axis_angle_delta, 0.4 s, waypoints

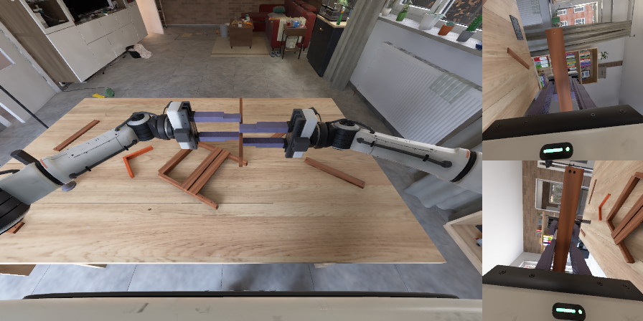R 466 -7 299, 0 100 0, 0 0 -100, 35. L 500 11 299, 0 -100 1, 0 1 100, 49. Base. Head 0 50. Camera 147 0 578, 64 0 -77, 0 -100 0

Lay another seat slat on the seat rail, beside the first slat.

right position: 0.0 0.0 0.0; gripper: 0.0
left position: 0.0 -0.3 0.0
